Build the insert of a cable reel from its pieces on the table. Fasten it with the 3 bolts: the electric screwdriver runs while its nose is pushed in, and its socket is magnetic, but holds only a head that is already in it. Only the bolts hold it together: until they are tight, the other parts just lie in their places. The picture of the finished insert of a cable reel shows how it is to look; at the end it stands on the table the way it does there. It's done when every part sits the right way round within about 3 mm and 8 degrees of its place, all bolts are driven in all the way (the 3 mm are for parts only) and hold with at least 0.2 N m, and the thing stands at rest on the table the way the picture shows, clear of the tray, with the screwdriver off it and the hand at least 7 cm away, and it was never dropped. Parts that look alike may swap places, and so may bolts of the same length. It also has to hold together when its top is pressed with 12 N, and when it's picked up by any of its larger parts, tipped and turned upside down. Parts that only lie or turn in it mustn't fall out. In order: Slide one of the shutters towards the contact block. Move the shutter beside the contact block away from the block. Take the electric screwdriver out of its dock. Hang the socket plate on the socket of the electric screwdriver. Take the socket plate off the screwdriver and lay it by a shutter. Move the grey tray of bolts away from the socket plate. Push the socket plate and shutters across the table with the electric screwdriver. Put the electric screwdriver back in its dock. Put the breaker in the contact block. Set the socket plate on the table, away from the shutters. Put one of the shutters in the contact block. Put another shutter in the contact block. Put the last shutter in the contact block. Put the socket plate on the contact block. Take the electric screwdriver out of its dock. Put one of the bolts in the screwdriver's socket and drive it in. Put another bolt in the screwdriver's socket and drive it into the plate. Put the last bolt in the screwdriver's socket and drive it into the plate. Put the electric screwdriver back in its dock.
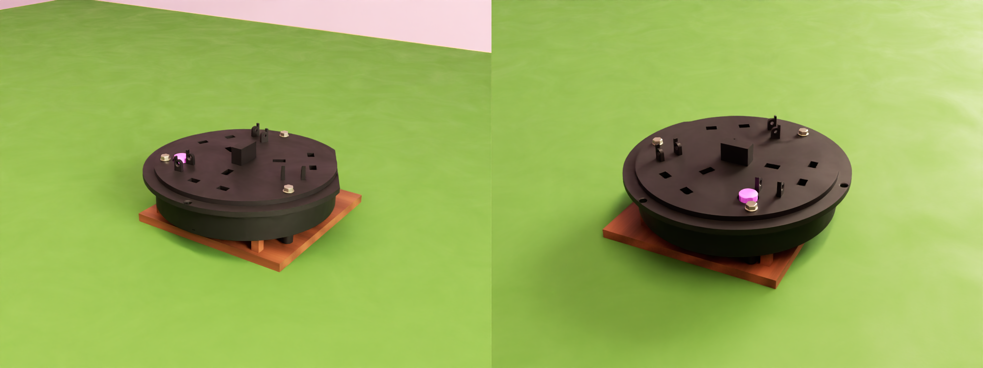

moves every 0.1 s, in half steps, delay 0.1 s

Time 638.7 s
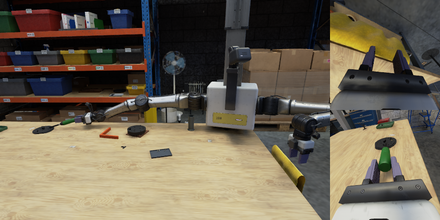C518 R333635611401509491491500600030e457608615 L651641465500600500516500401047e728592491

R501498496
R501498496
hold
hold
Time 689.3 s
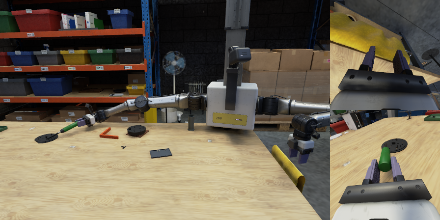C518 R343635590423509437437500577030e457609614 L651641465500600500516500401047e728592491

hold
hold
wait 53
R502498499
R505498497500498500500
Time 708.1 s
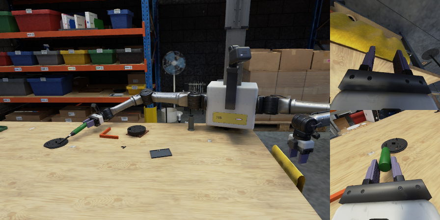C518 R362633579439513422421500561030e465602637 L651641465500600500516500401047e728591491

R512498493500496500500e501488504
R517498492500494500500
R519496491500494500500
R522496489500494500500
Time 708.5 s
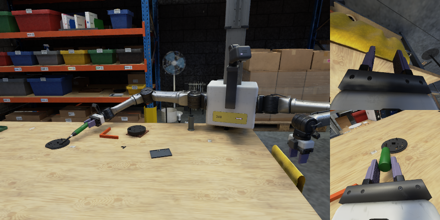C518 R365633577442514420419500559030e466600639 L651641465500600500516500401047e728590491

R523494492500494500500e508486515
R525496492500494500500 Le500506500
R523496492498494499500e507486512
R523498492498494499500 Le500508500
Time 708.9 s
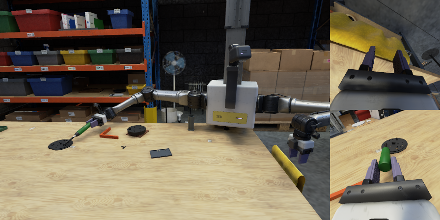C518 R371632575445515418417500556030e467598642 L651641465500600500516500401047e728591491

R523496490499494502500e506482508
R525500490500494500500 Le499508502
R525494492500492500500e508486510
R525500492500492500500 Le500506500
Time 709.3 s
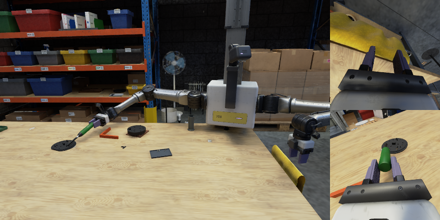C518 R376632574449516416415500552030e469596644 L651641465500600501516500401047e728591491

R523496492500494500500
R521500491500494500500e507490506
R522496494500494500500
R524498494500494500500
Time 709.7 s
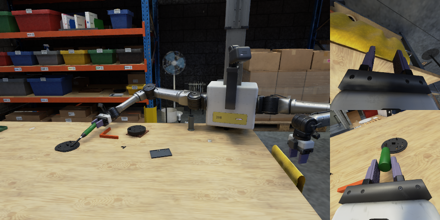C518 R381632572452516414413500548030e470593646 L651641465500600500516500401047e728592491

R524494494498494499500
R522498494498494499500
R520498495500494500500
R518498494500494500500
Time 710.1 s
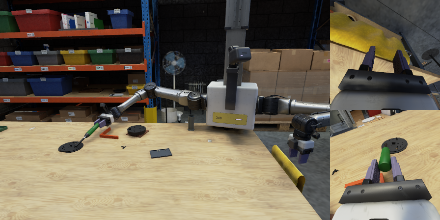C518 R386632571456517412411500545030e472592648 L651641465500600500516500401047e728592491

R516498496
R511498497
hold
hold
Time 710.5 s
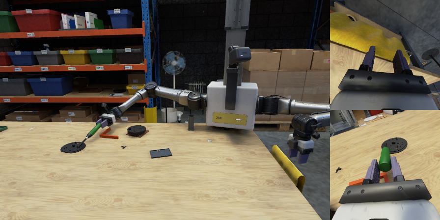C518 R388632570457517411410500544030e473591649 L651641465500600500516500401047e728592491

hold
hold
hold
R500498500
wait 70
R502498499
R505498497500498500500
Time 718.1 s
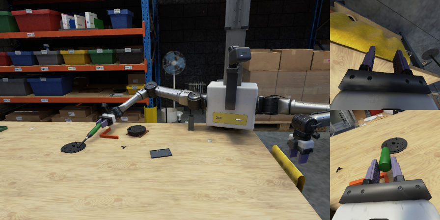C518 R388631570457517411410500544030e473591649 L651641465500600500516500401047e728592491

R509498496
R511498497498496499500
R516496494500494500500
R520496493
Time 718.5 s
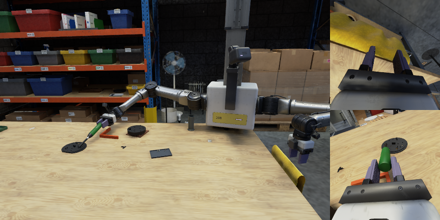C518 R390631569458517411409500542030e473590650 L651641465500600500516500401047e728592491

R527496493500496500500
R528498495498494499500
R528498495500494500500
R529498493500494500500
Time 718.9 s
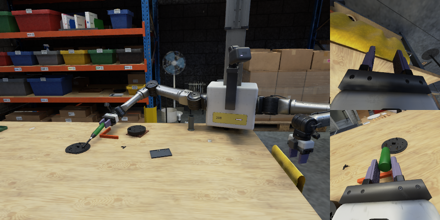C518 R396631568461518410408500540030e475589652 L651641465500600500516500401047e728592491

R528498495
R528498495500496500500
R530498496500494500500
R531498494500494500500
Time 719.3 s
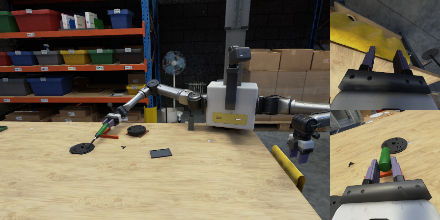C518 R402631567463519409407500537030e478587655 L651641465500600500516500401047e728592491

R528496495500494500500
R528496495500494500500
R528498495500494500500e507484506
R530498496
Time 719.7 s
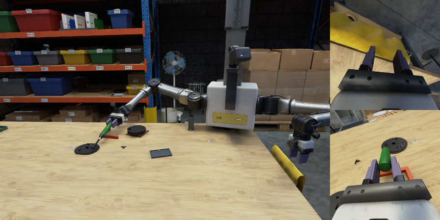C518 R408630566467520408406499534030e479585656 L650641465500600500516500401047e728592491

R530496496501494498500
R530496496
R528496497500494500500
R528498497
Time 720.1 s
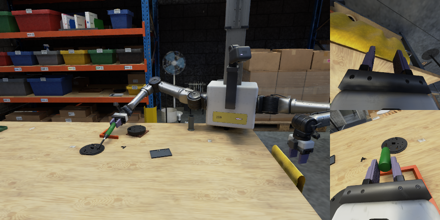C518 R414630565470521407405500531030e481583658 L650641465500600500516500401047e728591491

R530498498498494499500
R530496498498494499500
R525496498500494500500
R519496499
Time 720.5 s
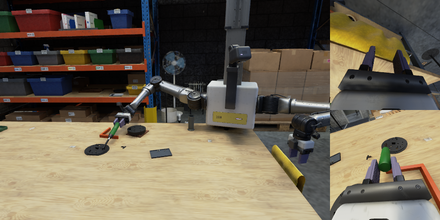C518 R420629564473521406404500527030e483581660 L651641465500600500516500401047e728591491

R513498499
R509500498
hold
R500498500500498500500
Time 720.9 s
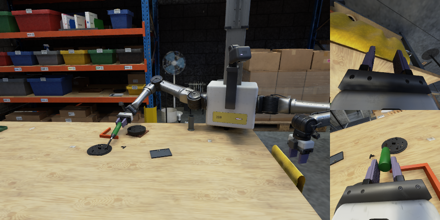C518 R423629564474521406404500527030e484581661 L651641465500600500516500401047e728591491

R498498499
hold
hold
hold
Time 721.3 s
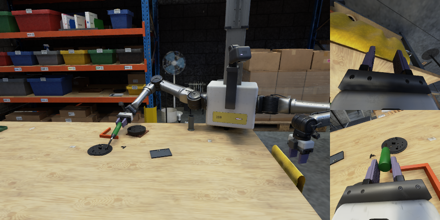C518 R423629564474521406404500526030e484581660 L651641465500600500516500401047e728591491

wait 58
R501498502
R501496504
R500492506
R500486508
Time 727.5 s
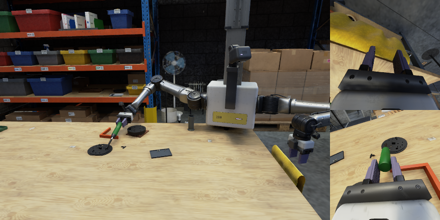C518 R423629565474522406403500526030e485580660 L651641465500600500516500401047e728591491

R499480510
R499472510
R502466509
R503462505
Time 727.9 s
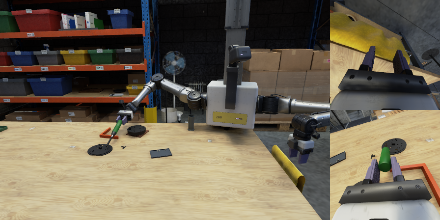C518 R423624567474522406403500526030e487575661 L651641465500600500516500401047e728591491

R501464502e514484504
R501470502
R502478501
R500486500
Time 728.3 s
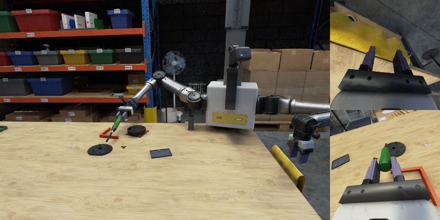C518 R424618568475522406403500526030e489572661 L651641465500600500516500401047e728592491

R500496500
hold
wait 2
L500498500
R498492499 L500494500e500488500
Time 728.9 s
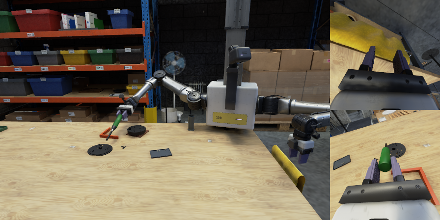C518 R424617568475522406403500526030e489571661 L651641465500600500516500401047e728592491

R498482499 L498484499
R500470500 L498474499e500470500
R500462500 L500464500e500460500
R500452500 L500454500e500450500
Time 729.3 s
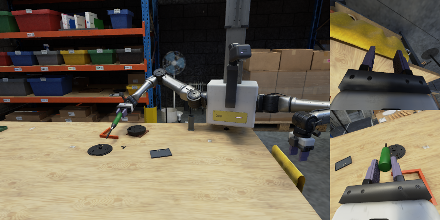C518 R424611568474522406403500526030e489566661 L651635465500600500516500401047e728586491

R498448499e499454504 L500448500e500446500
R498438499e499446502 L498440499e500440500
R500432500e499436504 L498434499e500434500
R500428500e499432504 L500430500e501430498
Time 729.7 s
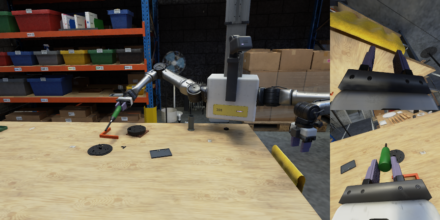C518 R424599567475522406403500526030e490554661 L650623465500600500516500401047e728573491

R499426502e496428507 L500426500e501426498
R499422502e494424509 L500426500e501422496
R498424499e489424511 L500426500e502422494
R499424498e486424513 L500426500e504424493
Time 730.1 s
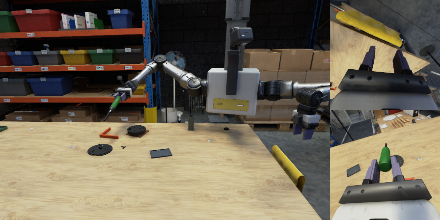C518 R424583568475522406403500526030e492538660 L650607465500600500516500401047e727557492

R500428500e483426516 L500430500e505428491
R499432502e480428520 L500436500e506432487
R500438500e477432523 L500440500e506436485
R500446500e475440524 L500448500e506444485
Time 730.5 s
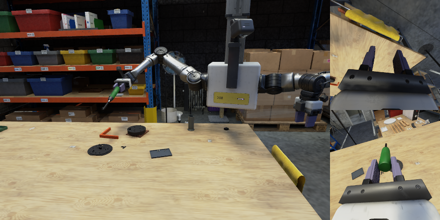C518 R424569567475522406403500526030e493525659 L650592465500600500516500401047e727543493

R500456500e473446524 L500456500e507452483
R499464502e473454524 L500466500e507460483
R500474500e473466524 L500476500e507470483
R500484500e475478522 L500486500e506482485
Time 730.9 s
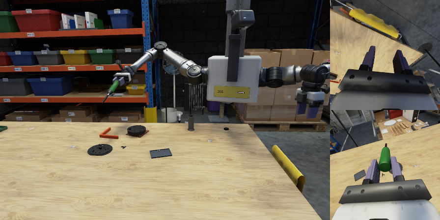C518 R424561568475522406403500526030e492517659 L650585465500600500516500401047e727535492

Re478488521 Le506492487
Re483494516
Le503500495
hold
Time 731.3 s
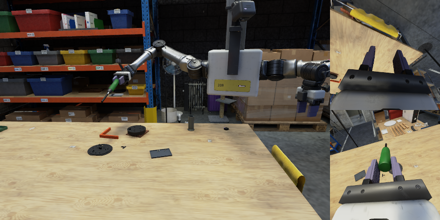C518 R424560568475522406403500526030e490515661 L651584465500600500516500401047e728534491

hold
hold
R500494500 L500496500
Re503508505
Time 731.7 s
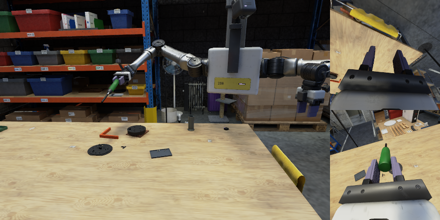C518 R424560568475522406403500526030e489514661 L651584465500600500516500401047e728534491

Le500514500
Le500522500
R500498500
Re506510500 Le499512502
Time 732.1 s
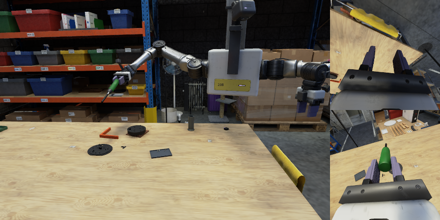C518 R424560568475522406403500526030e490516661 L651584465500600500516500401047e728538491

hold
hold
hold
hold
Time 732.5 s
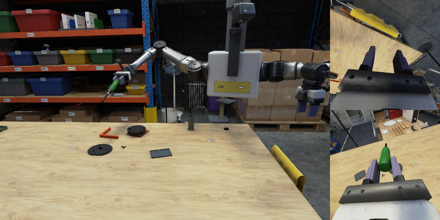C518 R424560568475522406403500526030e491517661 L651584465500600500516500401047e728538491

hold
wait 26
R504498493
R509498482498502499500
R520498466498504499500
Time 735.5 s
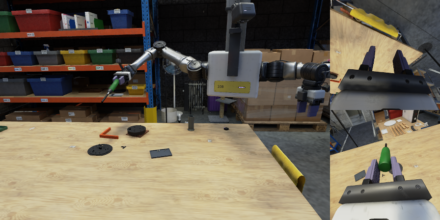C518 R425560566474522406404500527030e491517661 L651584465500600500516500401047e728538491

R528498450498506501500
R537498433498506501500
R542498422498506499500
R543498416500506500500
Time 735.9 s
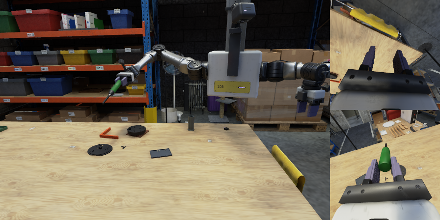C518 R432560553469522407405500532030e487526662 L651584465500600500516500401047e728538491

R545500417500506500500
R545500419501506498500e454590471
R545500417501508498500
R543500416502508499500
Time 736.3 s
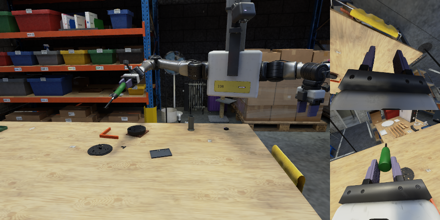C518 R441561535464524410407500537030e477544656 L651584465500600500516500401047e728538491

R548500415502506499500
R547502419505506497500
R547502417507508498500
R549502418507508496500
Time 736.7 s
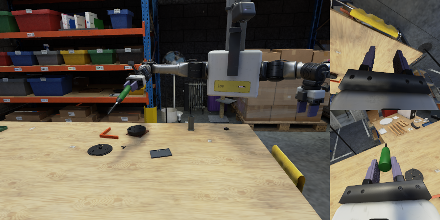C518 R451562517459529413410500543030e466550639 L651584465500600500516500401047e728538491

R551500416507508496500
R556500422510506494500
R561500427512506493500
R567500435515508492500
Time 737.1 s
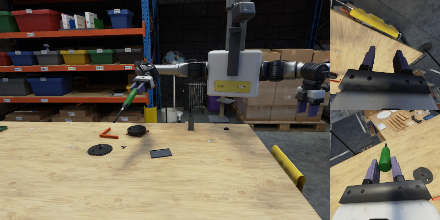C518 R463562500456538419412500548030e457548615 L651584465500600500516500401047e728538491

R572502441517508490500
R575502445518506488500
R578502448520506489500
R579502451522508487500
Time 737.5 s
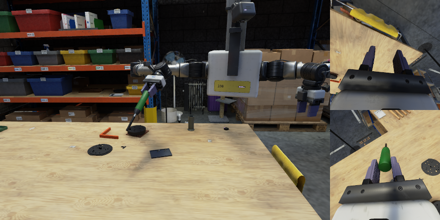C518 R479563489455553428415500553030e455545590 L651584465500600500516500401047e728538491

R581502453525508484500
R581504451526508480500
R580504449528506481500
R580504449531506477500e542474389
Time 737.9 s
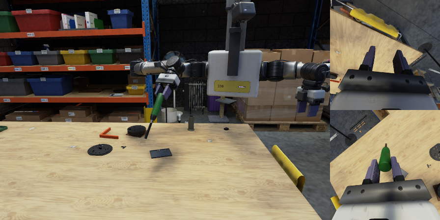C518 R496564478460573444418500558030e460542564 L650584465500600500516500401047e728538491

R581502451533508476500 Le500504500
R581500453534508474500
R580502457534506472500
R571500461532506473500
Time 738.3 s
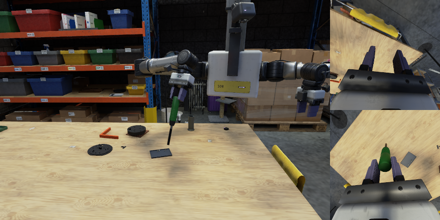C518 R513565468475591468422500562030e471538542 L651584465500600500516500401047e728538491

R561502465529506477500
R547500473524504481500e542492451
R532500482516502488500
R515498492
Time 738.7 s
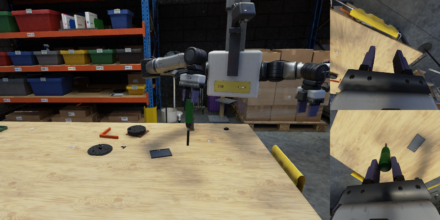C518 R524565462488598486424500565030e480537531 L651584465500600500516500401047e728539491

R505500497502500499500
hold
hold
hold
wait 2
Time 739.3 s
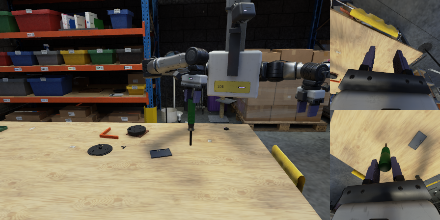C518 R524565462488598487424500565030e481537531 L651584465500600500516500401047e728539491

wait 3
B500500498
B501500494
B503501489
B504501484
R501496498501502498500 B506501479
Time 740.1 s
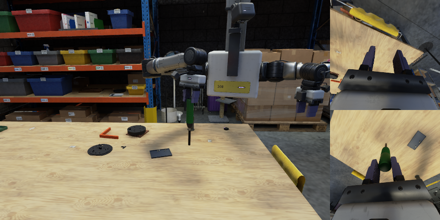C518 R522565463488598487425500566030e479537533 L648584464500600500514500401047e725539487

B507502473
R498498499500500500500 B509503468
B510504463
B512505458
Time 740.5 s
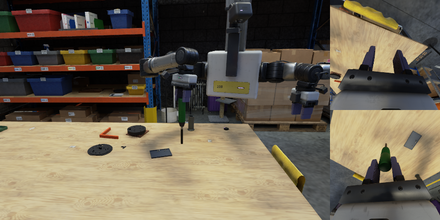C518 R512565467488599488431500573030e475537542 L637584457500600500506500400047e715539472

B514505453
B516506449
B517508445
B519511441
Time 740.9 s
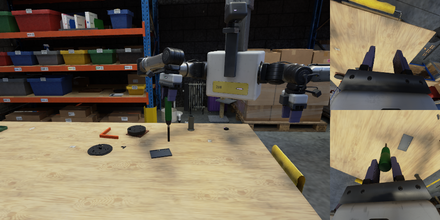C518 R496565475486599490443500582030e470537555 L619584447500600500491500400047e697539450

B521513437
B523514433
B524516430
B525520427
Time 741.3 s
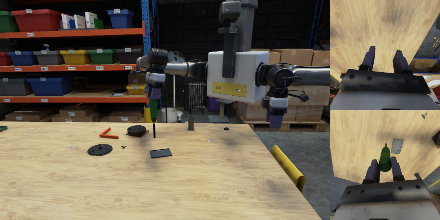C518 R478565487484599493459500591030e468537570 L594584436500600500473500404047e671539424

B526523424
B526526421
B526529418
B526532417
